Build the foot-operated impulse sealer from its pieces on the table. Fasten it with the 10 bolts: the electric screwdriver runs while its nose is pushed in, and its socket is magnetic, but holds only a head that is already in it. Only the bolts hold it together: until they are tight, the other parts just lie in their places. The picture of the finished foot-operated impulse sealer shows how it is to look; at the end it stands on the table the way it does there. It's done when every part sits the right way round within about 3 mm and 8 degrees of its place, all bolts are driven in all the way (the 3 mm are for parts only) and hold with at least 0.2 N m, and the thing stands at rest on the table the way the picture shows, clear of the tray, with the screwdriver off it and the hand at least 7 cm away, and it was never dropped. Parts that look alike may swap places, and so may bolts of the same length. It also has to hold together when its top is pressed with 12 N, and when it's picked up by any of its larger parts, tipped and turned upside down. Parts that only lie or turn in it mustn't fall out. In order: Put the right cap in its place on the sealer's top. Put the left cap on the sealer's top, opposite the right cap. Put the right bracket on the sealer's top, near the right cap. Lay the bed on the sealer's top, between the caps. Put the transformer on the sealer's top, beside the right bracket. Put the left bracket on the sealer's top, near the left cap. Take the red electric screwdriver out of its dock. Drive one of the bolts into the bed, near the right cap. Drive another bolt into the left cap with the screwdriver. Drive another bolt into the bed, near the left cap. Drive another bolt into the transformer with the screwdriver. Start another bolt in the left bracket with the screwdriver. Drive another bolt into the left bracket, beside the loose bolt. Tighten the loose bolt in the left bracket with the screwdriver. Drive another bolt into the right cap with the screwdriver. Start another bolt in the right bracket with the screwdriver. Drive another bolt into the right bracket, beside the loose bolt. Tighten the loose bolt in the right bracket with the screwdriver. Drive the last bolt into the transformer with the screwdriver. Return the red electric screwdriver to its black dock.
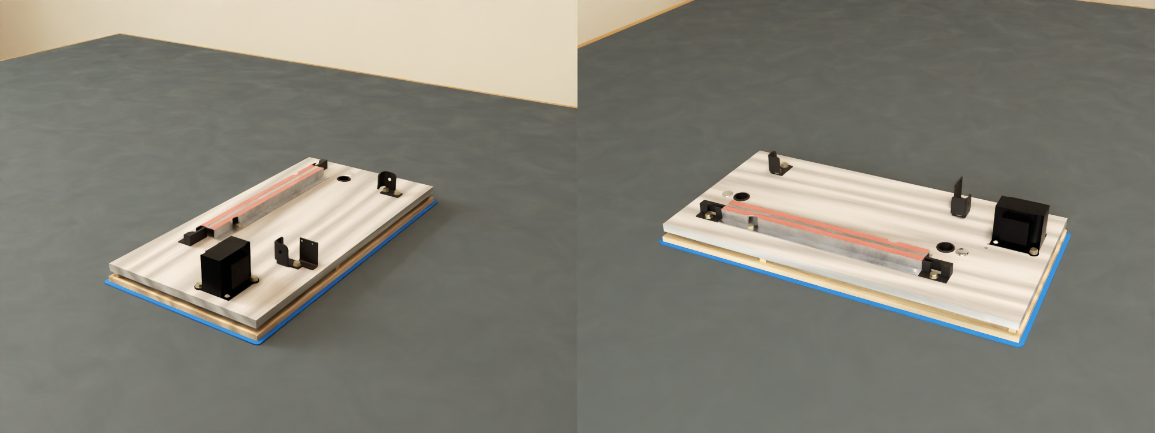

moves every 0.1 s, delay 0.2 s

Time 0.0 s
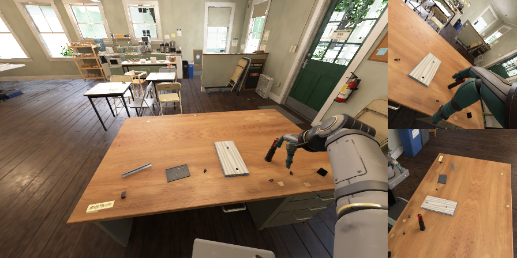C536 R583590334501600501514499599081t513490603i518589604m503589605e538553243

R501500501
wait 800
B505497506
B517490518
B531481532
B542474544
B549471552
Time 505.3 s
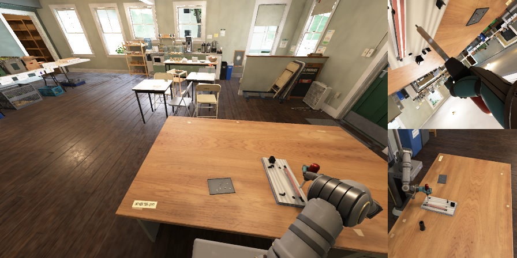C536 R649633356538505592409518537000t531555585i516529560m504529560e590581290

R516522500
R507519501500503502500i501507483
R502514500
hold
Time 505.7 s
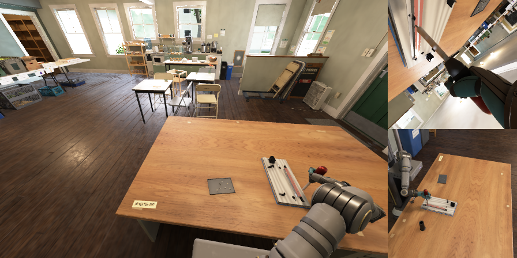C536 R657639356545508589411511544000t530555585i516530560m504529560e594588289

Rm500510486
hold
hold
R499500501499500501500
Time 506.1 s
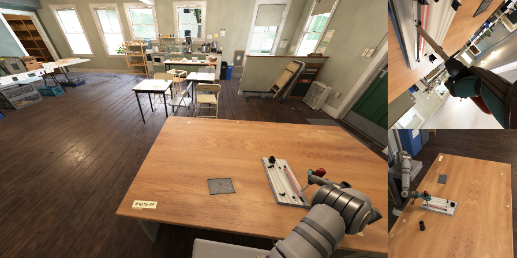C536 R657641356545507589411511544000t530555585i516529560m504529560e595589289

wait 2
Ri502507483
R500499500
Rm501510486
hold
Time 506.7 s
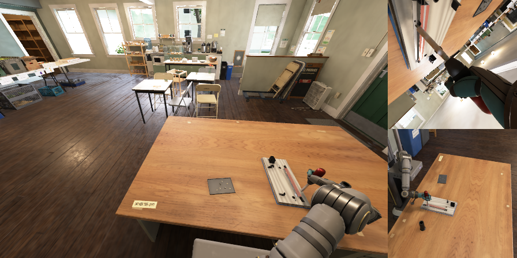C536 R657641356545508589411511544000t531555585i517529560m504529560e595589289

hold
Ri501507483
hold
Rm499510485
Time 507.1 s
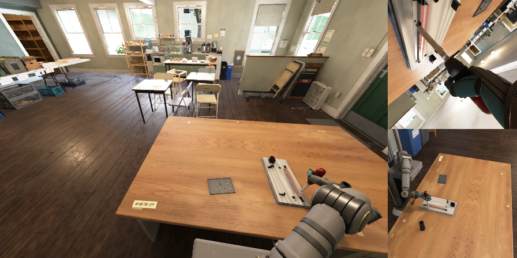C536 R657641356545508589411511544000t531555585i517529560m505529560e595589289

hold
hold
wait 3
Rm500510486
hold
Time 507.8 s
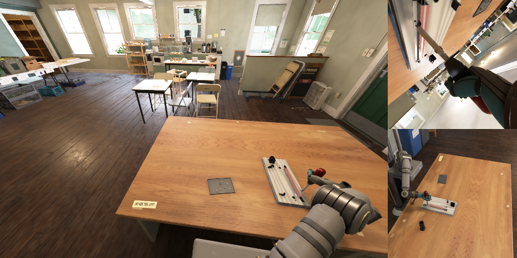C536 R657641356545508589411511544000t531555585i517529560m505528560e595589289

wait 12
Ri500507483
hold
hold
R498501501
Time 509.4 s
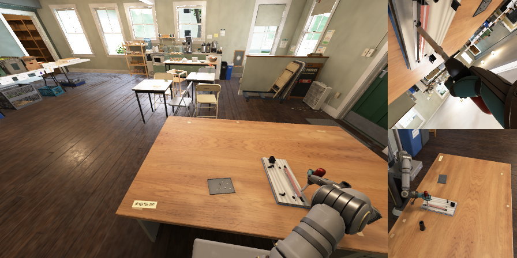C536 R657641356545508589411511544000t531555585i516529560m505528560e595589289

R497502502i501507483
R496504502t497509495
R496504502
R496504502
R497504501e499503504
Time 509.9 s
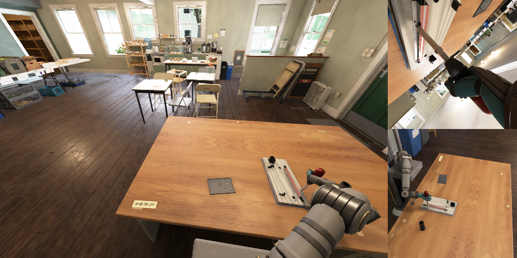C536 R656642357545508589411511544000t530555586i516530560m505528560e595589290

R499503501
R500502500
R500501500m500511487
R499501500
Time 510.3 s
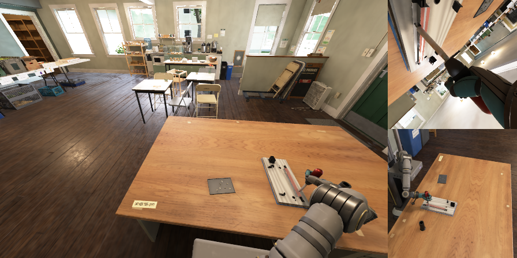C536 R656643357545508589411511544000t530555586i516530560m505528560e594590290

hold
hold
Rt498509493i502507483
R500500500
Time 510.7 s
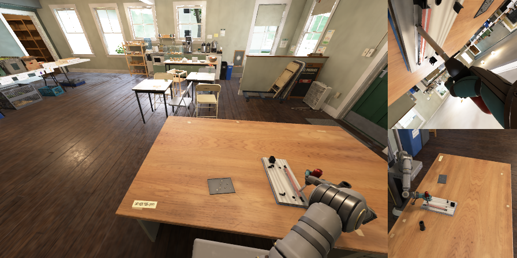C536 R655644357545508589411511544000t530555586i516530560m505529560e594590290

hold
R500500500
R499500500m500510486
R499500500
Ri501507483
R500500500
R500501500
hold
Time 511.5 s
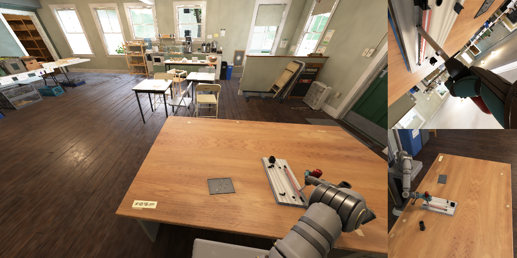C536 R655644357545508589411511544000t530555585i517529560m505529560e594590291

R499501500
R499501500t498508495
hold
hold
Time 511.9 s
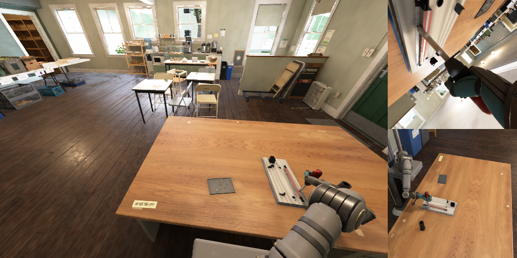C536 R655645357545508589411511544000t531555585i517529560m505529560e595590291

R500500500
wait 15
Rm499510486
hold
hold
hold
Rm500510486
hold
hold
hold
hold
hold
hold
hold
hold
Rm501510486
hold
R500501501
R499503500
R499505500m500510486
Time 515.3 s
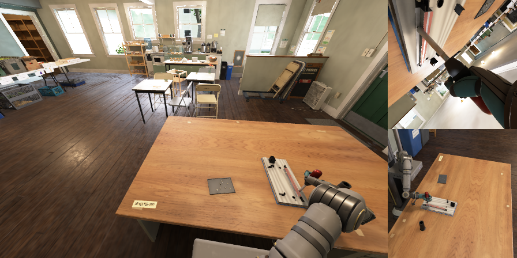C536 R655645357545508589411511544000t531555585i517529560m505529560e595591291

R499506500
R500506500
R500506500
hold
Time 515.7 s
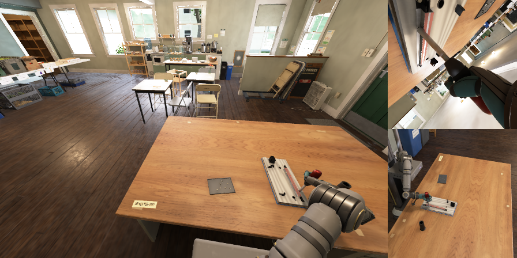C536 R655646357545508589411511544000t531555585i516529560m505529560e595591291

R500505500
R500505500
hold
R500505500m499510486
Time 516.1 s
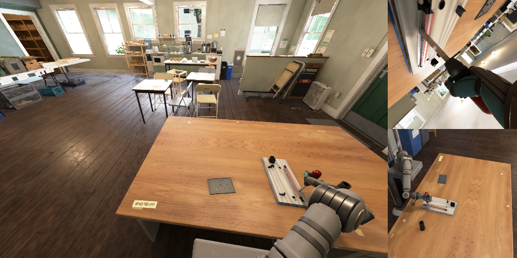C536 R656646357545509589411511544000t531555585i516529560m505529560e595591291

hold
hold
hold
hold
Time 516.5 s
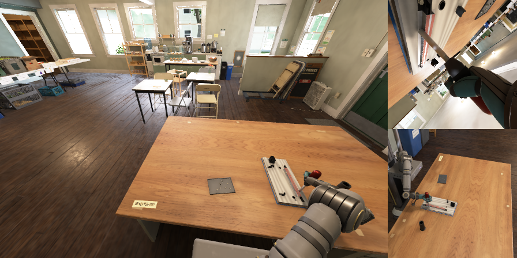C536 R656646357545509589411511544000t531555585i516529560m504528560e595592291

Rm500510486
hold
hold
Rm501510486
